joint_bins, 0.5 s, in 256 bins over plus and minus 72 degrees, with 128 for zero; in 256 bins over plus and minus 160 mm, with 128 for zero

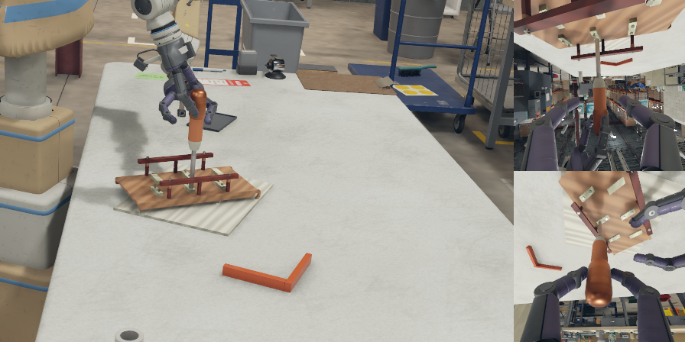R joints 111 23 -117 101 -58 -11 70, 502 -178 219, 44 7 -90, -13 99 1, 29, tips 0 -23 145, 0 22 145. L joints 67 12 -111 83 15 -14 -17, 468 -113 170, 46 -83 -31, 88 48 0, 60, tips 0 38 146, 0 -38 147. Torso joints 532. Base. Camera 1030 -1779 739, -22 91 -36, 96 27 9

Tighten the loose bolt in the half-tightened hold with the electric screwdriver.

132 128 131 129 124 132 130 28 128 128 128 128 128 128 128 128 128 128 128 128 128 122 128 128 128 128 128 128 128 128 128 128
